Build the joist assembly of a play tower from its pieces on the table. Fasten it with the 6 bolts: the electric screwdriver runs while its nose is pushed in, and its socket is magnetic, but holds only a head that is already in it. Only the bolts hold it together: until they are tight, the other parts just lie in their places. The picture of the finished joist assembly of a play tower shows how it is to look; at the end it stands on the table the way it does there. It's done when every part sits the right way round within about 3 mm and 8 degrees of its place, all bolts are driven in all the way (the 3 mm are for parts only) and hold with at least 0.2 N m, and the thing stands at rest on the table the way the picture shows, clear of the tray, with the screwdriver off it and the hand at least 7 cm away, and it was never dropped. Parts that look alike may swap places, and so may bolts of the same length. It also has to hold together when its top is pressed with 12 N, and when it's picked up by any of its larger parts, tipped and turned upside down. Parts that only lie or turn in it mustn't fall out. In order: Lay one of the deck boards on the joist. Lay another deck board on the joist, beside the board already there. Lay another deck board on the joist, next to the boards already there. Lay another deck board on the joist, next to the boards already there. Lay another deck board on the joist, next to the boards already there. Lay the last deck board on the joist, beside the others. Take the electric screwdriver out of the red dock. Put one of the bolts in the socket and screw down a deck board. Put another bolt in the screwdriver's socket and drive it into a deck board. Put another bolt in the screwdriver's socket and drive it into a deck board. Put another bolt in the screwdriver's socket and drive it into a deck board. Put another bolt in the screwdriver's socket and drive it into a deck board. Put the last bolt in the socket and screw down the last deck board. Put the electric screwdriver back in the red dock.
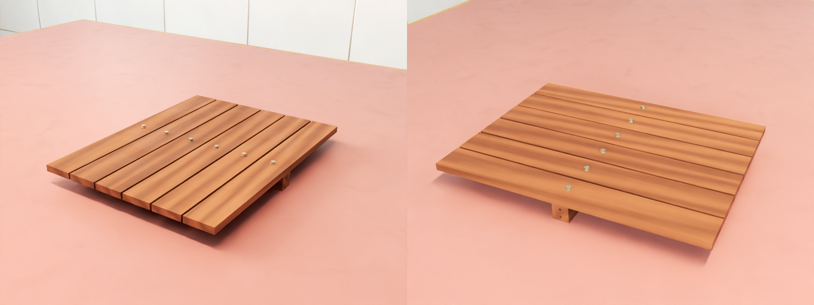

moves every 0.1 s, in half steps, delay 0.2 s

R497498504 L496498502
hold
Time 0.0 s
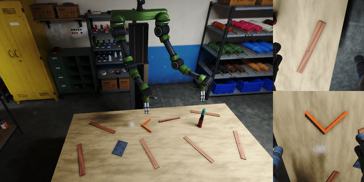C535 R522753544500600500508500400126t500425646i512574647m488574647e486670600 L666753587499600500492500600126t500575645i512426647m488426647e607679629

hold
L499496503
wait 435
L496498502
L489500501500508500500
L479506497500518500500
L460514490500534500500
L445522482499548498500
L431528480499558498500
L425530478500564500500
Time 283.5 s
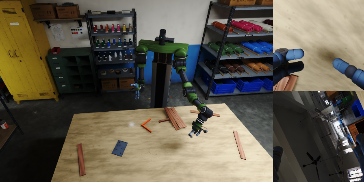C535 R490722565478483404537590476126t500425646i512574647m488574647e513784693 L612766464492600495419491441045t500531629i512469630m488469630e624723564

B508480495
B504491498
B503494499
B507488497
B513477494
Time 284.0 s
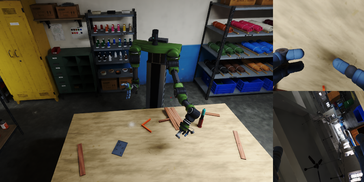C535 R472722567475483405536590475126t500425646i512574647m488574647e498784694 L591765463492600495418491443045t500531629i512469630m488469630e606723562

B518467492
B523458490
B527450488
B530445487
B532443486
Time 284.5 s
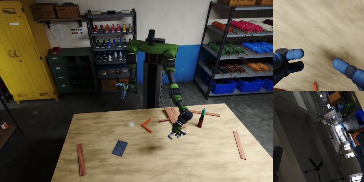C535 R455722567473483405536590474126t500425646i512574647m488574647e483784694 L571766460491600495417490445045t500531629i512469630m488469630e587723559

B533441486
B532441486
B531443486
B529447487
B526452488
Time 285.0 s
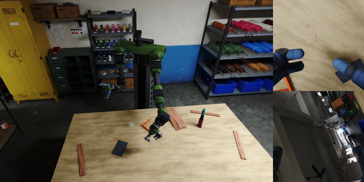C535 R414722569468483407534590472126t500425646i512574647m488574647e449784694 L526766456491600496414490450045t500531629i512469630m488469630e547723554

B522459490
B518468492
B513478495
B507488497
B504494498
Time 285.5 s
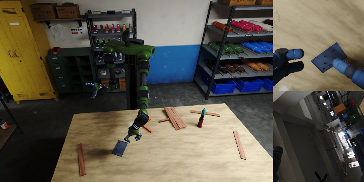C535 R380722572464483408533590471126t500425646i512574647m488574647e420784695 L487765455492600496412491453045t500531629i512469630m488469630e512723551

B506492497
B512483495
B520473493
B527464490
B532457488
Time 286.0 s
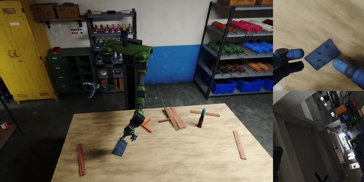C535 R374721572463483409532590470126t500425646i512574647m488574647e411784695 L479766454490599496412490454045t500531629i512469630m488469630e501723550

B535451486
B538448485
B539446485
B539446485
B539447485
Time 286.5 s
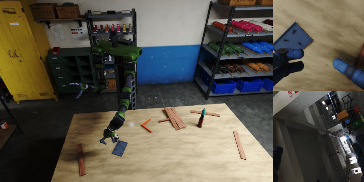C535 R337722574459483411531590469126t500425646i512574647m488574647e380784694 L435766450491600497409490459045t500531629i512469630m488469630e462723545

B537450485
B533454486
B528461488
B523469491
B517477494
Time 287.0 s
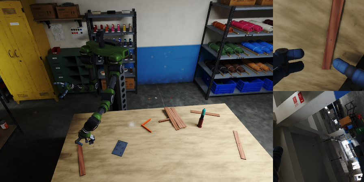C535 R301722577454483413530590467126t500425646i512574647m488574647e355784695 L394766449491600497407491463045t500531629i512469630m488469630e430723542

B510487496
hold
hold
hold
hold
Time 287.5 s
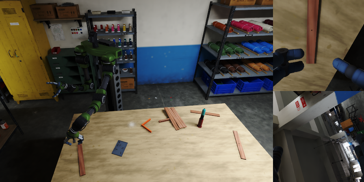C535 R286722579453483414529590467126t500425646i512574647m488574647e342784696 L376766449491600497407491465045t500531629i512469630m488469630e414723542

hold
hold
hold
hold
hold
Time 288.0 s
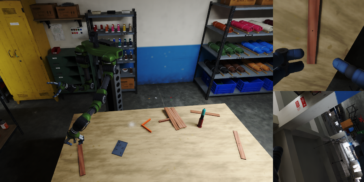C535 R287722579452483414529590467126t500425646i512574647m488574647e342784696 L377766449491600497407491465045t500531629i512469630m488469630e415723541

hold
hold
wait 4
R499502503 L500500504
R499512503e499512498 L500510504e499508498
R499526503e499528498 L500526504e499524498
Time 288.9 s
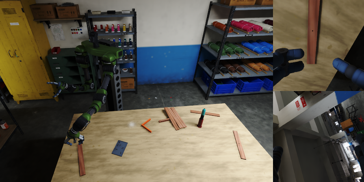C535 R287722579453483414529590467126t500425646i512574647m488574647e342784696 L377766449491600497407490465045t500531629i512469630m488469630e415723541

R499544503e498548496 L499542503e499542498
R499558503e498562496 L499556503e499556498
R499568503e498574496 L499566503e499566498
R500576504e498582496 L500574504e499576498
R502580504e497590495 L500578504e498580496
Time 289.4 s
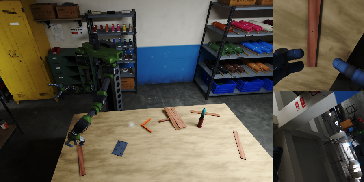C535 R287728579453483414529590467126t500425646i512574647m488574647e343790696 L377773449491600497407490465045t500531629i512469630m488469630e415729542

R502578504e497596490 L501576502e497582495
R500572504e496600487 L500570500e498578492
R500562504e495598485 L500560500e497572490
R500550504e494588483 L499546503e497562490
R500532504e494574483 L499528503e497546490
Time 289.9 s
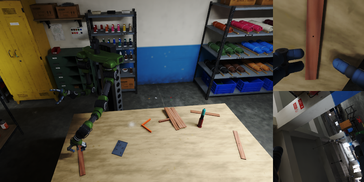C535 R287745579452483414529590466126t500425646i512574647m488574647e343802698 L377789449491599496407490465045t500531629i512469630m488469630e415744543

Re494554483 Le497528490
hold
hold
hold
hold
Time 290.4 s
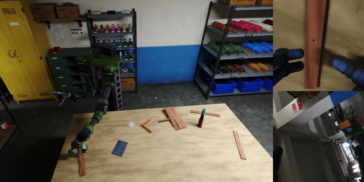C535 R287752579452483414529590467126t500425646i512574647m488574647e343814696 L377796449491600497407490465045t500531629i512469630m488469630e415753542

hold
hold
hold
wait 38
L501506506
L503520512
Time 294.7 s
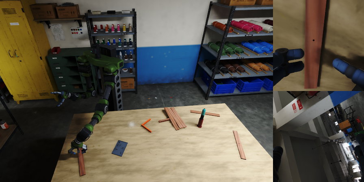C535 R287752579453483414529590467126t500425646i512574647m488574647e342814696 L377796449491600497407490465045t500531629i512469630m488469630e415753542

L504540518
L506558522498498501500
L503562521
L502552514
L500534509
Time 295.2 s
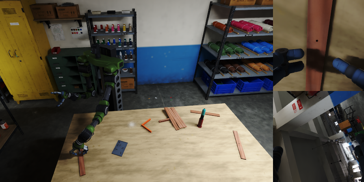C535 R287752579453483414529590467126t500425646i512574647m488574647e342814696 L378804451491600497407490465045t500531629i512469630m488469630e415759544

L501522506
L500512504
hold
L499510503
Lt500495500i500504501m500504501
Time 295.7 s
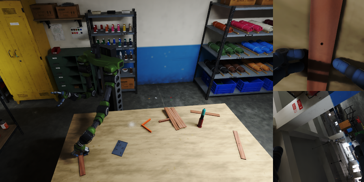C535 R287752579453483414529590467126t500425646i512574647m488574647e342814696 L378809453491599496407490464044t500531629i512470629m488470629e416764546

hold
hold
Lt500501500i500504501m500504501
hold
Li500503501m500503501
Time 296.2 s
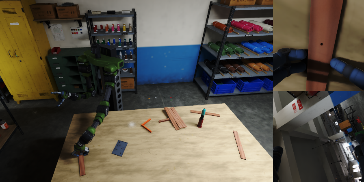C535 R287752579453483414529590467126t500425646i512574647m488574647e342814696 L378810453491600496407490464037t500527629i512474629m488474629e416763546

Li500503502m500503502
Li500503502m500503502
Li500503501m500503501
L497508504i500504501m500504501
Li500504501m500504501
Lt500498499i500500501m500500501
Lt500490496i500504499m500504499
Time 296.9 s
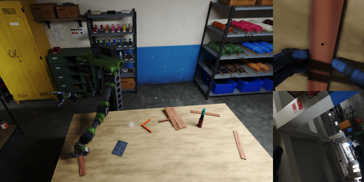C535 R287752579453483414529590467126t500425646i512574647m488574647e342814696 L378810452491600496407490464035t500529629i512478630m488478630e416763546

Lt500484492i500509496m500508496
Lt500484492i500511496m500510496
Lt500488495m500511496
Li500511496
Lt500488495i500512496
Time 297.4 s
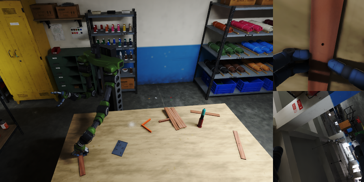C535 R287752579453483414529590467126t500425646i512574647m488574647e342814696 L378810452490599496407489464027t500523626i512479629m488479629e416763546

Lt500487495m500512496
Lt500487494i500512495m500512495
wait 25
R500498500 L500504504
R503498496499498498500 L500492504
R506494495497498499500 L500472504
R511492490496496497500 L498438505
R513488489494496496500 L495406507498502501500t500485493i500512495
R515486484493494495500 L484390521495504504500
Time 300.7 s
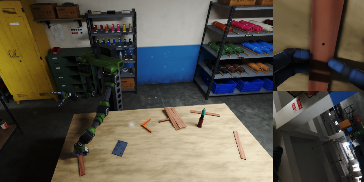C535 R287752578453483413530589466126t500425646i512574647m488574647e342814695 L378808453490599497407490465027t500524627i512480630m488480629e416764546

R519484480492494493500 L468388535492506511500
R523480474490492494500 L453400554486508518500
R526478472489490492500 L440410564484510523500t500485492
R527476469489490492500 L435418573485512525500
R528476471490490489500 L432418577490514525500
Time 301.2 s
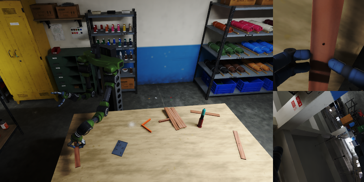C535 R292748573456480412535586463126t500425646i512574647m488574647e341814691 L372786458483598491407481469027t500524627i512480630m488480629e415765547

R527476469490490489500 L431422577495516522500
R527476469490490489500 L432422575501516520500
R527476469490490489500 L432422575504518518500
R526476470491490491500 L432420575508520516500t500484491
R527476469491490491500 L433420574510522515500
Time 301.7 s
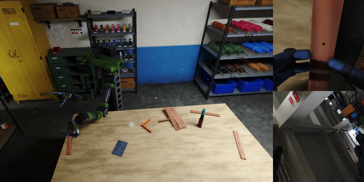C535 R298743566461476411544580459126t500425646i512574647m488574647e340814684 L357769474466593488409464480027t500524627i512480630m488480629e411773553

R527478469490490489500 L431420573511524513500
R530478470492490488500 L431418573512524512500m500511496
R530478470492492488500 L429416574514526511500
R526478472493492490500 L429418574517526507500
R525478473493492490500 L426418573520526506500
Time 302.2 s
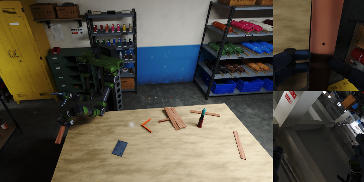C535 R304738559466473410553573458126t500425646i512574647m488574647e340812675 L342752490456590501411456492027t500524627i512480630m488480630e405768552

R523480474495492489500 L425420571523526502500
R521482474496492491500 L425420571527528500500
R519484480497494493500 L430422567528528498500
R515486484497496495500 L438428561527526496500i500512495
R513488489497496495500 L451440550522520496500
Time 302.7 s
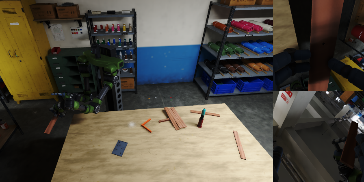C535 R309734552469472409561567458126t500425646i512574647m488574647e340811668 L326735505456586525411454502026t500524627i512480630m488480630e395755549

R508490494 L464456537517514499500
R505492497 L482476522511508499500
L492488511
hold
hold
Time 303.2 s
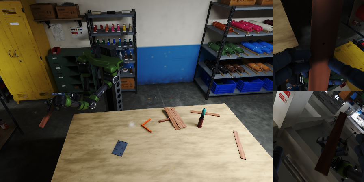C535 R311732550470472409564565459126t500425646i512574647m488574647e341809664 L318725514462582542411456507026t500524627i512480630m488480630e387742548

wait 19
Lt500484490
hold
hold
hold
hold
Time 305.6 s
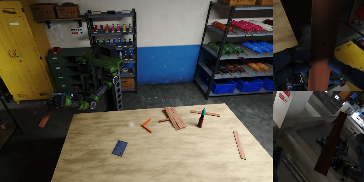C535 R311732550470472409564565459126t500425646i512574647m488574647e341809664 L318724514462582543411455507026t500524627i512480630m488480630e387742548

hold
hold
hold
hold
hold
hold
hold
hold
hold
hold
hold
hold
hold
hold
hold
hold
Lm500511496
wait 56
R499496503 L500496504
R499492503e499492498 L500490504
R499482503e499482498 L500482504
R499474503e500472500 L501472502
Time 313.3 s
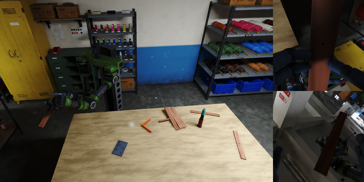C535 R311732550470472409564565459126t500425646i512574647m488574647e341809664 L318724514462582543411455507026t500523627i512480630m488480630e387742548

R502466504e500464500 L501464502
R502458504e500458500 L501456502
R502448504e499448498 L500448504
R499440503e499440498 L500440504
R499432503e499432498 L500434504
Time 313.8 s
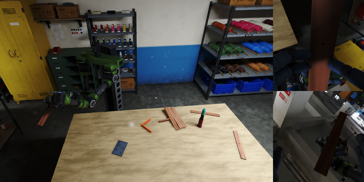C535 R311727550470472409564565459126t500425646i512574647m488574647e341804664 L318719514462582543411455507026t500523627i512480630m488480630e387736548

R499428503e500426500 L502428504e500426500
R499422503e499418503 L501420502e500420500
R499416503e500408504 L501414502e501412502
R502410504e500396509 L499410503e501406502
R502404504e500386513 L500408504e502402504
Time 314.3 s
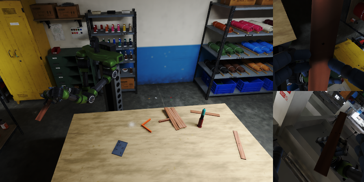C535 R311712550470472409564565459126t500425646i512574647m488574647e341791663 L318704514462582543411456507026t500523627i512480630m488480630e386722547

R501402502e501374520 L500404504498500501500e503398505
R501402502e500362527 L500402504e503394507
R499400503e499352536 L500400504e504390509
R499398503e501340544 L500400504e505390511
R499400503e501330553 L503400505e508388512
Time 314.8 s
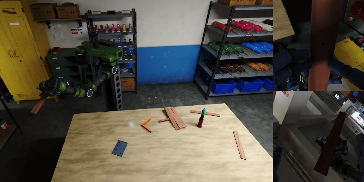C535 R311690550470471409564565459126t500425646i512574647m488574647e341774657 L317682514463582543411456508026t500523627i512480630m488480630e386699546

R501400502e501322562 L503404505e509390514
R501404502e501314571 L503406505e509390514
R501406502e502308579 L500410504e510392515
R501410502e502304588 L500412504e510396515
R499414503e502300597 L501418506e510400517
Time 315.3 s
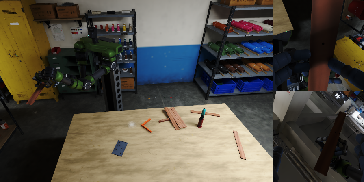C535 R311670550471471409564565459126t500425646i512574647m488574647e341759652 L318661514463583543411456508026t500523627i512480630m488480630e385679546

R498418501e502300601 L501422506e510406517
R498426501e503300607 L501430506e510412517
R500434500e502304612 L501438506e510418517
R501442502e502308616 L501444506e510426517
R501448502e502316616 L503452505t500485491e510434517
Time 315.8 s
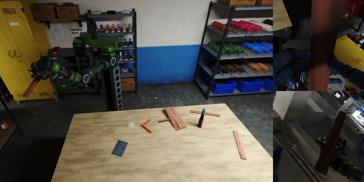C535 R311653550471471409564565459126t500425646i512574647m488574647e340745649 L317644514463583543411456508026t500523627i512480630m488480630e385663546

R501456502e502324616 L502460504e510442517
R500466500e502336612 L502470504e510450517
R500474500e503348607 L500478504e510460517
Re502364601 L501488506e510470517
Re502380592 Le509476518
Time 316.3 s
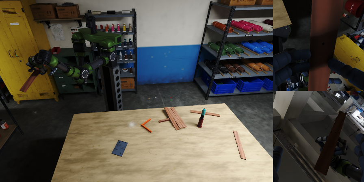C535 R311644550471471409564565459126t500425646i512574647m488574647e341734652 L318635514463583542411456508026t500523627i512480630m488480630e385654546

Re501394581 Le508480516
Re501406571 Le507482514
Re501408568 Le507480514
Re501410566 Le507480514
Re501422557 Le506484513
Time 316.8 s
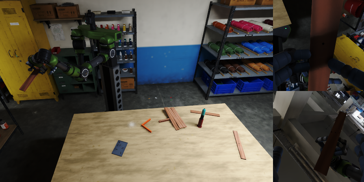C535 R311643550470471409564565459126t500425646i512574647m488574647e341729657 L317635514463583542411456508026t500523627i512480630m488480630e386653546

Re501438544 Le505486511
Re499454531
R499498503
R499494503 L499496503
R499494503 L499492503
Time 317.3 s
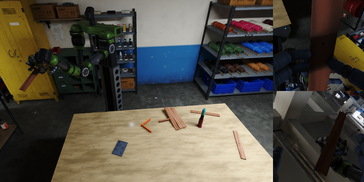C535 R311642550470471409564565459126t500425646i512574647m488574647e341720664 L318634514462582542411455507026t500523627i512480630m488480630e387652548

hold
hold
hold
hold
hold
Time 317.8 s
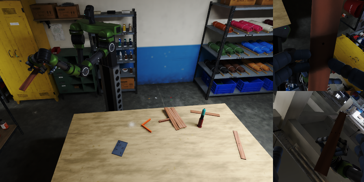C535 R311642550470472409564565459126t500425646i512574647m488574647e341719664 L317634514462582542411455507026t500523627i512480630m488480630e387651548

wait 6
L507504505
L520518508499498498500
L538538511498494496500
L558560514497490495500
L572576516497488493500
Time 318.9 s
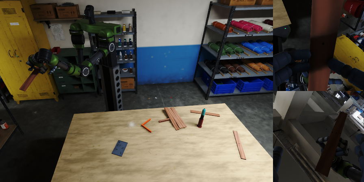C535 R311642550470472409564565459126t500425646i512574647m488574647e341719664 L319636514462583542411456507026t500523627i512480630m488480630e388655548

L580584519497488493500
L582586518497488493500
L586590517497488493500
L586592517496488491500
L585588515496488491500
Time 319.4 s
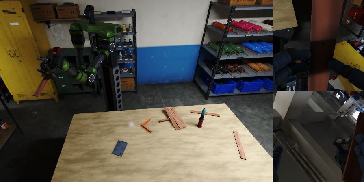C535 R311642550470472409564565459126t500425646i512574647m488574647e341719664 L333651517462585537409459500026t500523627i512480630m488480630e396672552

L583584516496490491500
L580582515497490493500
L581582517497490493500
L584586518496488491500
L586588517494488492500
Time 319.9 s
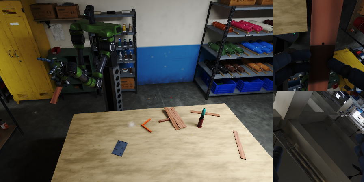C535 R311642550470472409564565459126t500425646i512574647m488574647e341719664 L352670519464588531407464493026t500523627i512480630m488480630e407690560

L584588518494488492500
L579586518496488491500
L577582517496488491500
L578582516496488491500
L583584516496488491500
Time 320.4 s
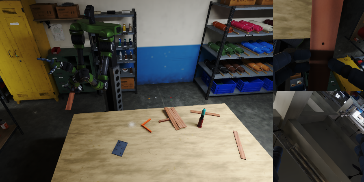C535 R311642550470472409564565459126t500425646i512574647m488574647e341719664 L370690522466591524406469486026t500523627i512480630m488480630e419704572

L586586519496488491500
L585586519495488494500
L580584519495488494500
L577582517494488492500
L578582514496488491500
